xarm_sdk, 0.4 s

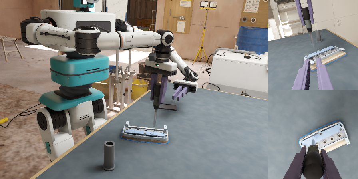R 476 74 204, -1 0 -100, -100 -1 1, 34. L 424 329 132, 19 -96 -20, -98 -18 -5, 15. Base. Camera 1008 -716 566, -61 72 -33, 75 66 6
right.set_servo_cartesian([475.5, 73.8, 204.5, 179.4, 0.1, -89.3])
right.set_gripper_position(226)
left.set_servo_cartesian([423.8, 328.9, 132.0, -167.0, -77.9, -92.2])
left.set_gripper_position(101)
base.move(0.0, 0.0, 0.0)

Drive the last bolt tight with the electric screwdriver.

right.set_servo_cartesian([505.0, 102.3, 195.8, 180.1, 0.3, -89.3])
right.set_gripper_position(160)
left.set_servo_cartesian([423.7, 329.1, 131.7, -166.9, -78.0, -92.3])
